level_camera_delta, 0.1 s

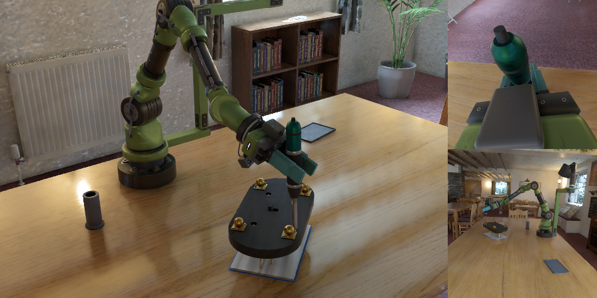R 147 470 920, 71 38 -60, -64 -4 -77, 35. Camera 718, -1 42 91, 100 2 0

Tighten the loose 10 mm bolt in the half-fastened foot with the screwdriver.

R497500503497500499465
